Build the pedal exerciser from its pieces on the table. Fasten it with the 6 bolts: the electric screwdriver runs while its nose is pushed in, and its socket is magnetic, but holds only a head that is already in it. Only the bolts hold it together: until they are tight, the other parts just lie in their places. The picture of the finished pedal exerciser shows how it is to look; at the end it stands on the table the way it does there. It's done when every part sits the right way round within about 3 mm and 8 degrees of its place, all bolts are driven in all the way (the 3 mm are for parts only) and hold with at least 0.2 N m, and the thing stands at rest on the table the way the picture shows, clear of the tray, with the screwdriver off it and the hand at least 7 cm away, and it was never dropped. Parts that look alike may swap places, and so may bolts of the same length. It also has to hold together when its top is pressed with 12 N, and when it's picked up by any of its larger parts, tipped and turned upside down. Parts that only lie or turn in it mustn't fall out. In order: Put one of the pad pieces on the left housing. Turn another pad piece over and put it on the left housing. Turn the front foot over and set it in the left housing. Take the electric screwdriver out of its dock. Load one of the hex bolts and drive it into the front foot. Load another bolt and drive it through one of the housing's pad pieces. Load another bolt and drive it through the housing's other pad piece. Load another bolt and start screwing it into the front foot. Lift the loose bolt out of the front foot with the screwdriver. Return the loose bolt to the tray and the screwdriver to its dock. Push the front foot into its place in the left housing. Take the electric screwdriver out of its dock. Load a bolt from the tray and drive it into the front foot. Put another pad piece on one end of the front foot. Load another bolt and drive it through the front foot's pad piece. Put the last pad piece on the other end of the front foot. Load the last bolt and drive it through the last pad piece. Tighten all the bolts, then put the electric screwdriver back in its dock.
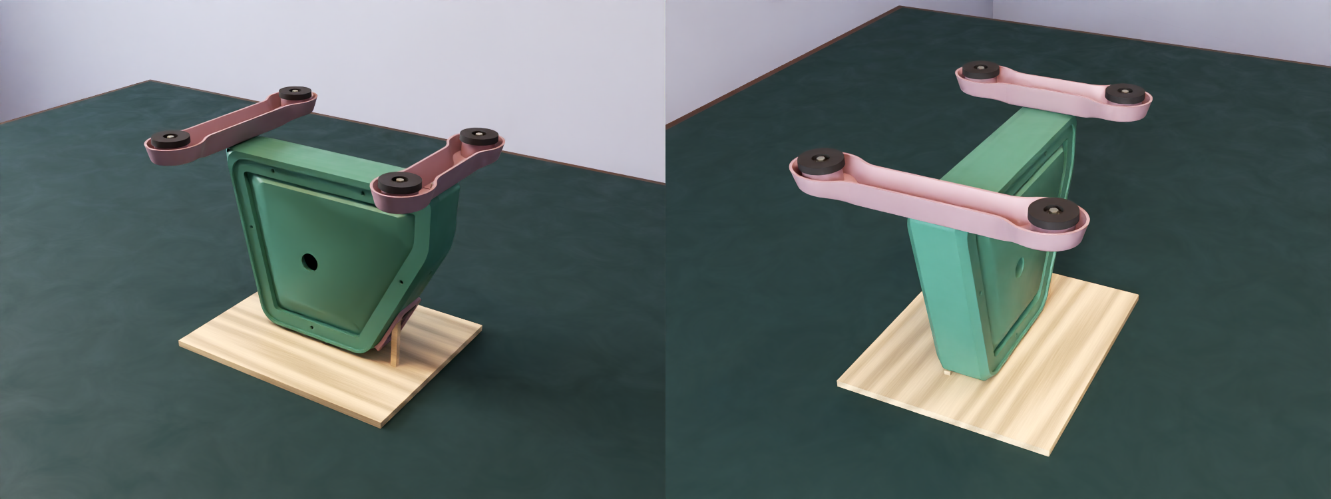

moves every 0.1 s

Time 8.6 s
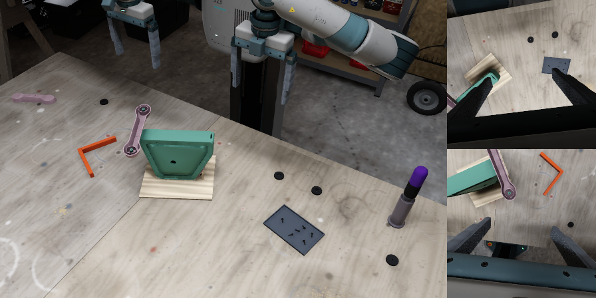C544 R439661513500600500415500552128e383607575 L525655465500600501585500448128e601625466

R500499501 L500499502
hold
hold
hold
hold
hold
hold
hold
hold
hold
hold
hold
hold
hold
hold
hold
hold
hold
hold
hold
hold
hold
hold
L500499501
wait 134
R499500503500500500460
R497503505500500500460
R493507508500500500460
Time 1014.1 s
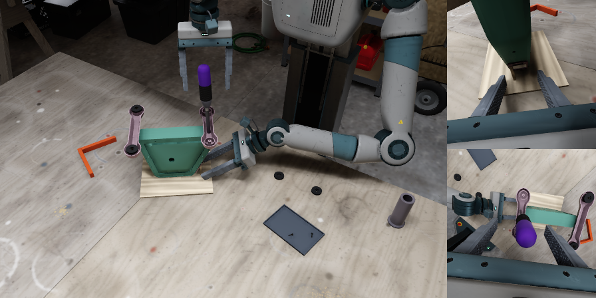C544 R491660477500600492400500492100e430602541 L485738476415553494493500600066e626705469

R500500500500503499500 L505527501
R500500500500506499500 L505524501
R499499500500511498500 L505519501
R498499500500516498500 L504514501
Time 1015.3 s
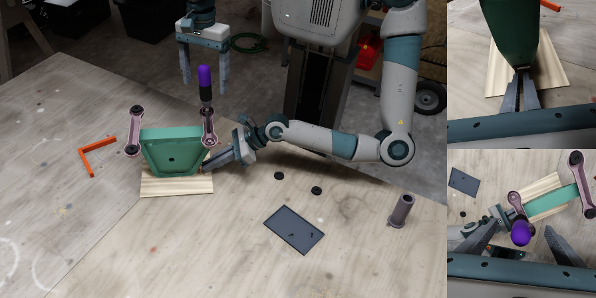C544 R490659477502600493414505550100e430600542 L487735474419559494493500600008e625702466

R501498500501525497500 L502499475
R501498499501525497500 L502500473
R501498500501525496500 L503500472e503485482
R501498500502524495500 L502500473
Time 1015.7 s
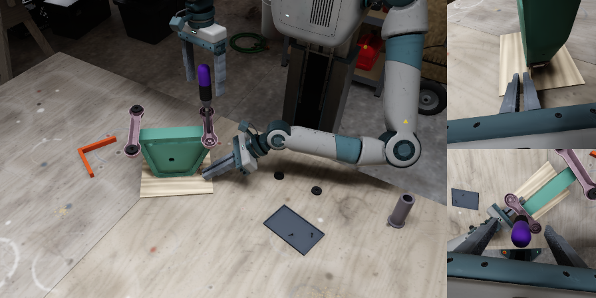C544 R490658476504600493431507572100e430599542 L487735465419559494493500600008e626699462

R502498501502522492500e497501506 L501500476
R503498501503520489500 L499501482
R504499502504517485500 L496502490
R504499502504515481500 L496502496
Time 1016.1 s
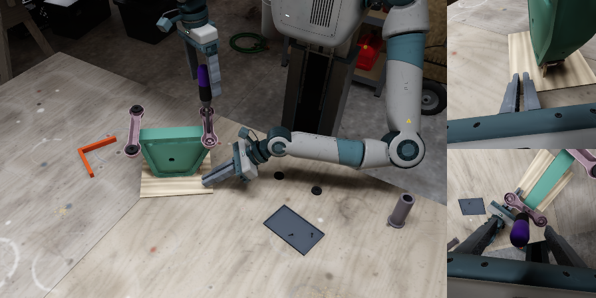C544 R491658476514599495449512585100e428600545 L487736460419559495493499600008e626696458

R504499502505514479500
R504498502505513478500
R505498502506512478500 L500500501
R505498502507512478500
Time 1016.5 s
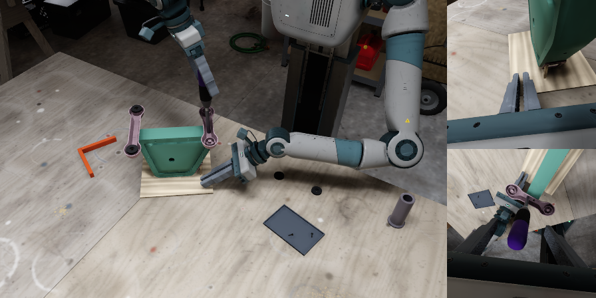C544 R492657477537593497465516592100e425607550 L486736459419559494493500600008e625696458

R505498501508512478500
R505497501508511478500
R505496501509511478500
R504496501509510479500
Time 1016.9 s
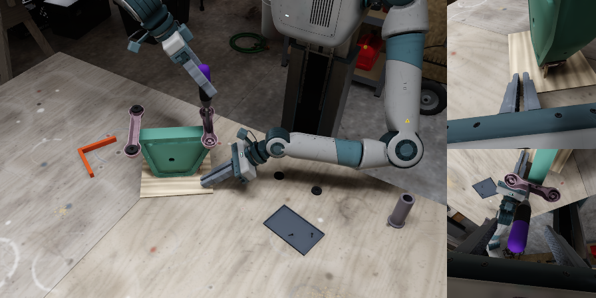C544 R493656477557582500481514597100e423614555 L486736459419559494493500600008e625696458

R504495501509509480500
R504496501508507483500
R503497500506506487500
R503497500504504491500
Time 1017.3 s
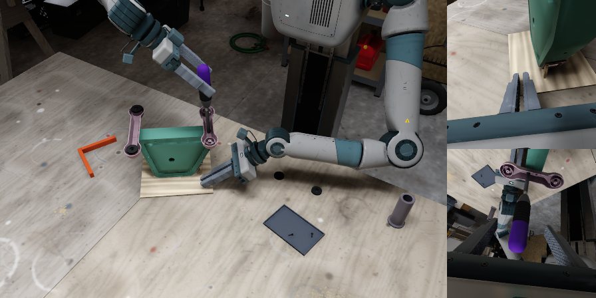C544 R493656477571570501490508599100e422620557 L486736459419559494493500600008e625696458

hold
R502499501
R502500501501500500500
hold
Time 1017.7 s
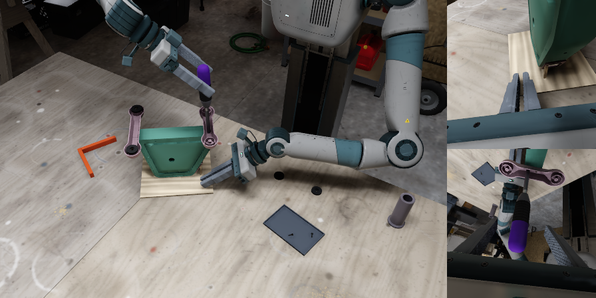C544 R494655477573568501492507599100e422622557 L486736460419559494493500600008e625696458

hold
hold
hold
hold
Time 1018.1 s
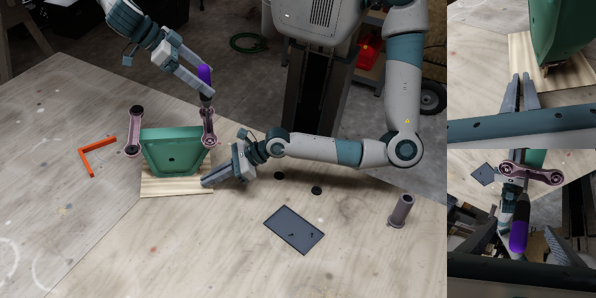C544 R494655477573568502492506599100e422621557 L486736459419559494493500600008e625696458

hold
hold
hold
hold
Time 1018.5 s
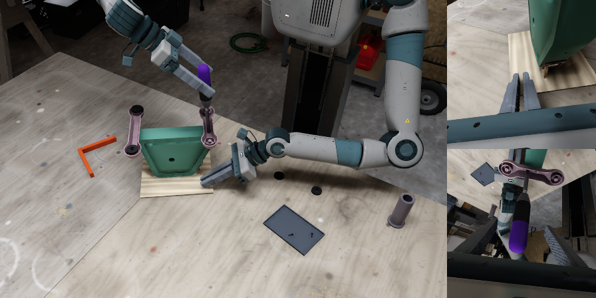C544 R494655477573568502492506599100e422621557 L486736459419559494493500600008e625696458

hold
hold
hold
hold
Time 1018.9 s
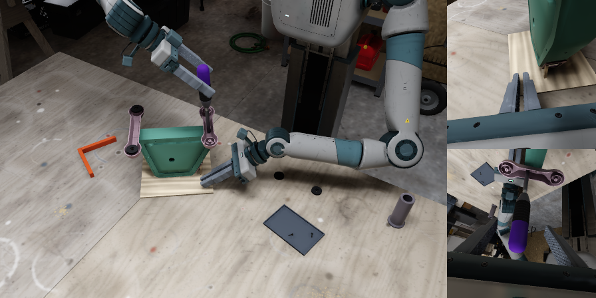C544 R494655477573568502492506599100e422621557 L486736459419559494493500600008e625696458

hold
hold
hold
hold
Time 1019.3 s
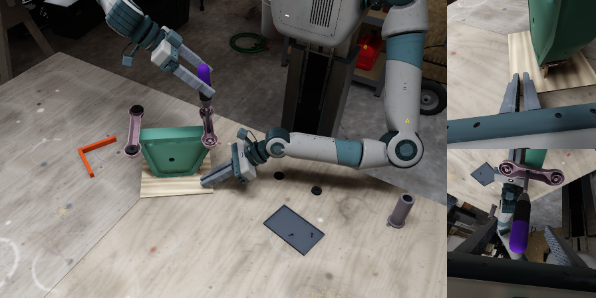C544 R494655477573568502492506599100e422621557 L486736459419559494493500600008e625696458

L501500501
L501503501
L501506501
L501508501
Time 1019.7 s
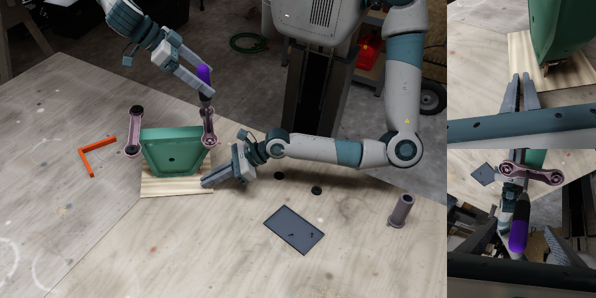C544 R494655477573568502492506599100e422621557 L486737460419559494493500600008e625696458

L502509500
L502509500
L503510500
hold
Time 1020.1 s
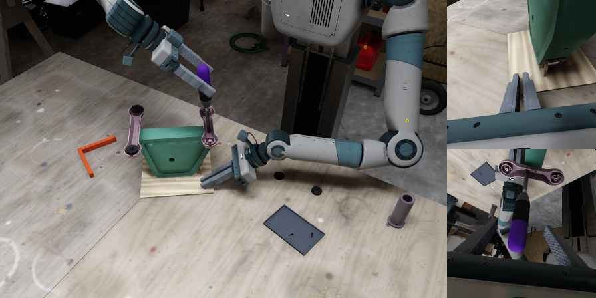C544 R494655477573569502492507599100e422621557 L486738460418557494493500600008e626697459

hold
hold
hold
R500499500
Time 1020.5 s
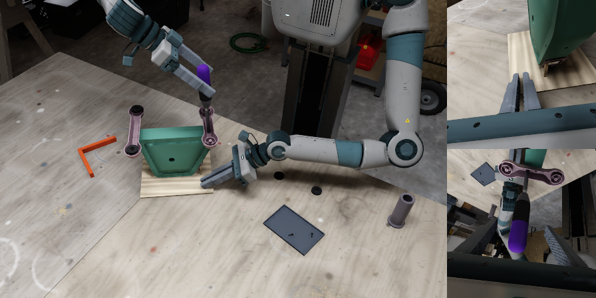C544 R494655477573569502492506599100e422621557 L486738460418557494493500600008e626697459

hold
hold
hold
hold
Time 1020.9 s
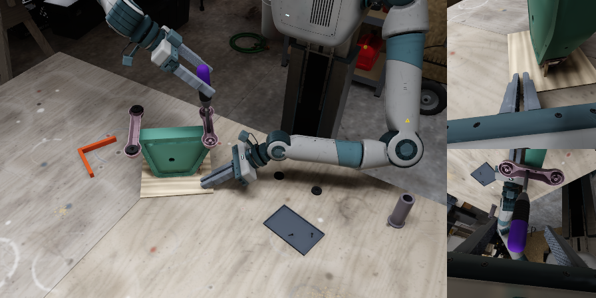C544 R494655477573569502492506599100e422621557 L486738460418557494493500600008e626697459

hold
hold
L503512500
L503515500
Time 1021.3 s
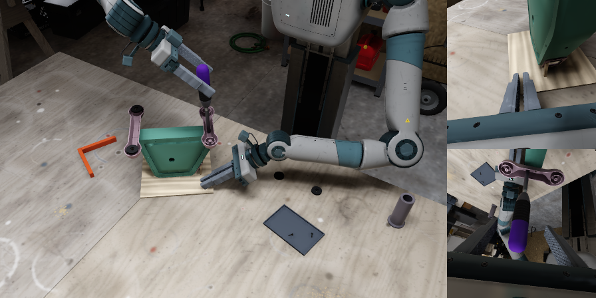C544 R494655477573569502492506599100e422621557 L486738460418557494493500600008e626697459

L504518500
L504521500
L504524499
L504528500
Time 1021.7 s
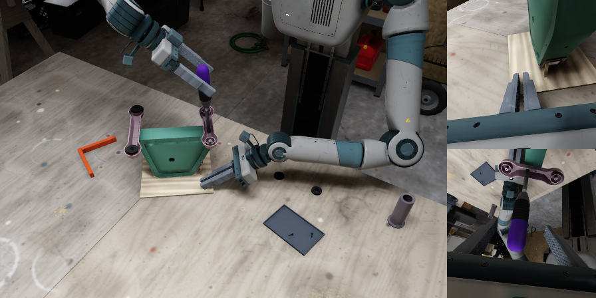C544 R494655477573569502492507599100e422621557 L486738459417555494493500600008e627697460

L505530500e496501502
hold
hold
L506530500501499492500
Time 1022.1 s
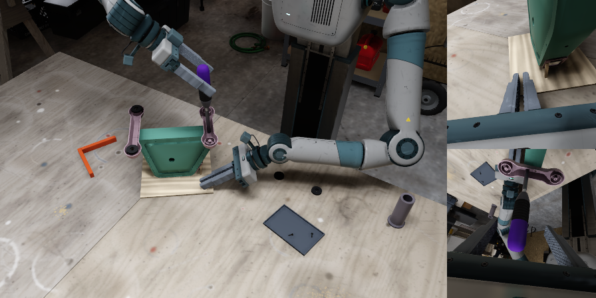C544 R494655477573569502492507599100e422621557 L485738459415553494493500600008e627697460

hold
hold
hold
hold
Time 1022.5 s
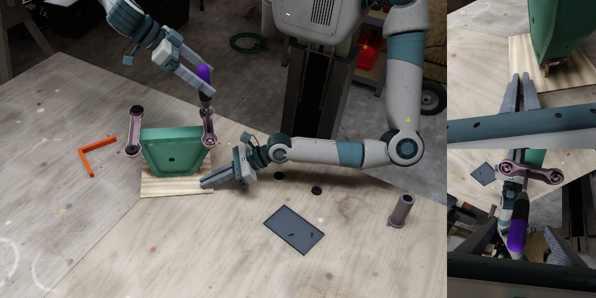C544 R494655477573569502492507599100e422621557 L485738459416553494493500600008e627697460

hold
hold
hold
hold
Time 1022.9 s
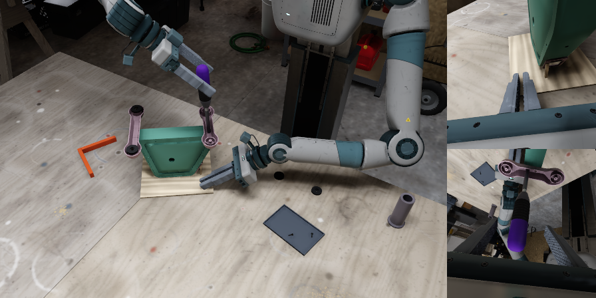C544 R494655477573569502492507599100e422621557 L485738459416553494493500600008e627697460

hold
hold
L506531501
hold
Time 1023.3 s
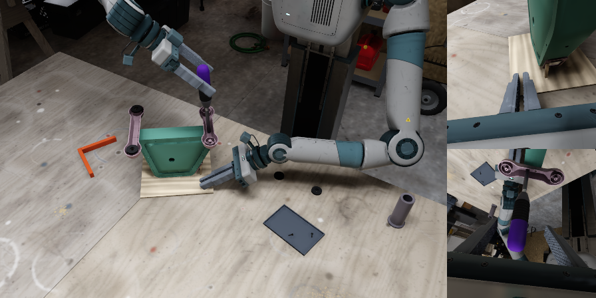C544 R494655477573569502492507599100e422621557 L485738459416553494493500600008e627697460

hold
L506532502
hold
hold
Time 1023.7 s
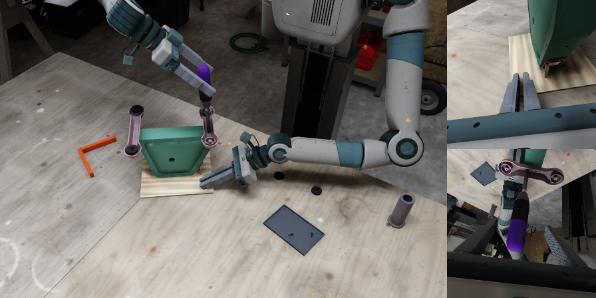C544 R494655477573569502492507599100e422621557 L485738459415553494493500600008e627698460

hold
hold
hold
hold
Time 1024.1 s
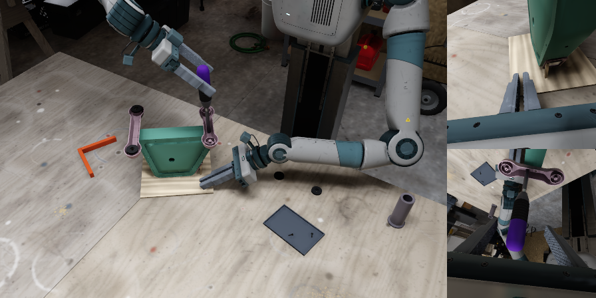C544 R494655477573569502492507599100e422621557 L485738459415553494493500600008e627698460

hold
hold
hold
hold
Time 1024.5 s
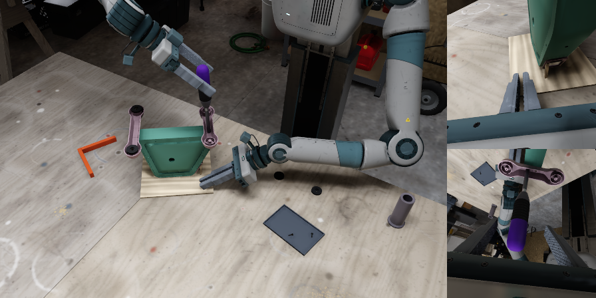C544 R494655477573569502492507599100e422621557 L485738459415553494493500600008e627698460

hold
hold
hold
hold
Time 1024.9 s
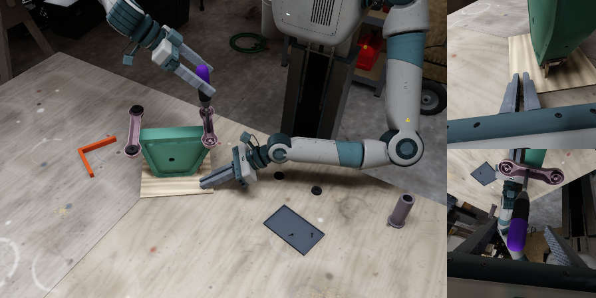C544 R494655477573569502492507599100e422621557 L485738459415553494493500600008e627698460

hold
hold
hold
hold
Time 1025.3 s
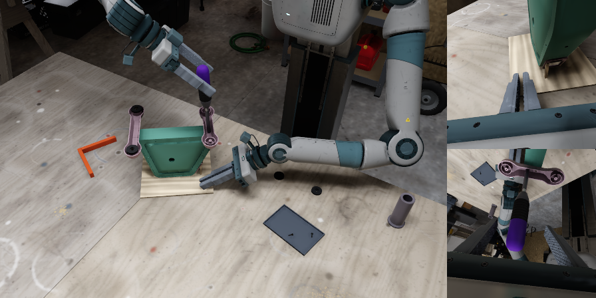C544 R494655477573569502492507599100e422621557 L485738459415553494493500600008e627698460

hold
hold
hold
hold
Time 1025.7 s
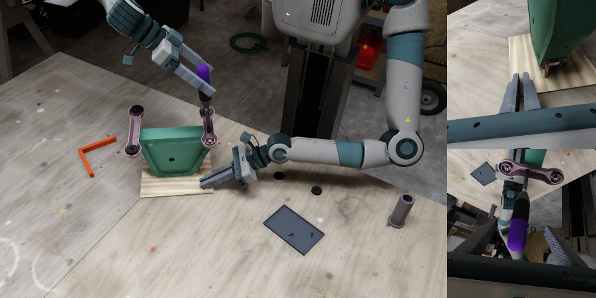C544 R494655477573569502492507599100e422621557 L485738459415553494493500600008e627698460

hold
hold
hold
hold
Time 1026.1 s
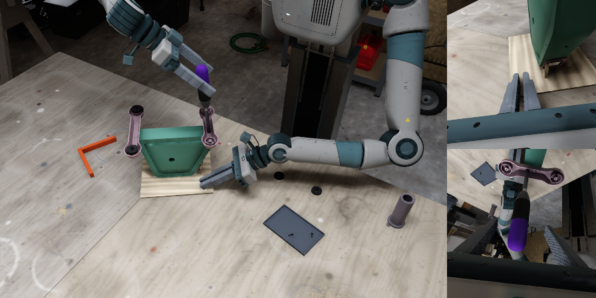C544 R494655477573569502492507599100e422621557 L485738459415553494493500600008e627698460

hold
hold
hold
hold
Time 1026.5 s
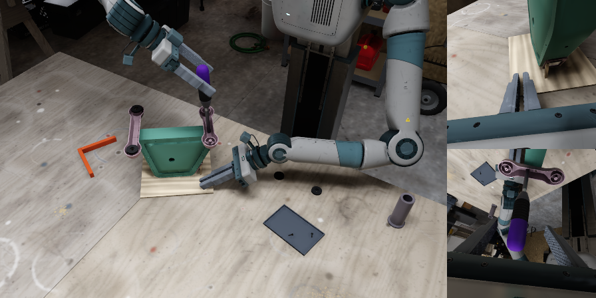C544 R494655477573569502492507599100e422621557 L485738459415553494493500600008e627698460

hold
hold
hold
hold
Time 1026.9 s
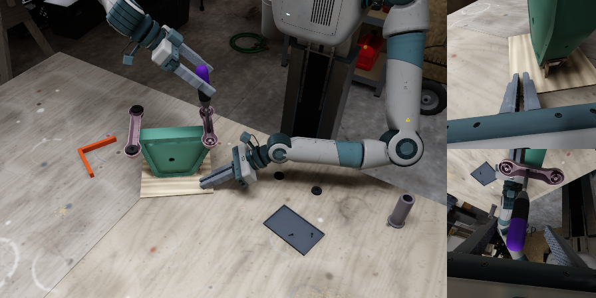C544 R494655477573569502492507599100e422621557 L485738459415553494493500600008e627698460

hold
hold
hold
hold
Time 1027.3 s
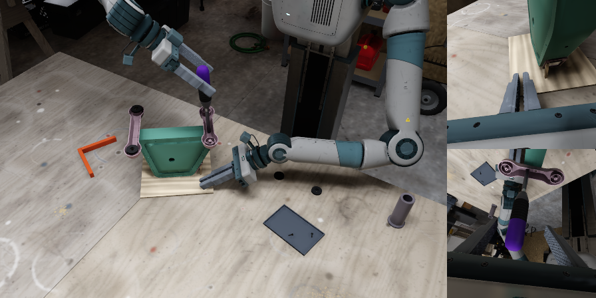C544 R494655477573569502492507599100e422621557 L485738459415553494493500600008e627698460

hold
hold
hold
hold
